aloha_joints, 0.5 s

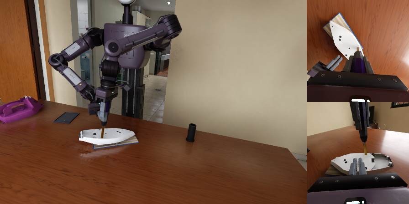R joints 47 36 -108 101 31 -17 -128, 462 62 94, 64 70 -32, 74 -67 0, 5. L joints 107 25 -124 86 -57 18 62, 548 118 175, 3 -12 -99, 100 0 3, 29. Torso joints 762. Base. Camera 1191 495 493, -92 -22 -32, -26 96 8
[1.859, 0.431, -2.172, 1.500, -0.986, 0.320, 1.090, 0.26, 0.826, 0.630, -1.885, 1.755, 0.542, -0.298, -2.240, 0.04, 0.762, 0.000, 0.000, 0.000]

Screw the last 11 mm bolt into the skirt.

[1.846, 0.277, -2.187, 1.393, -1.073, 0.346, 1.114, 0.00, 0.826, 0.630, -1.885, 1.756, 0.541, -0.300, -2.240, 0.07, 0.761, 0.000, 0.000, 0.000]
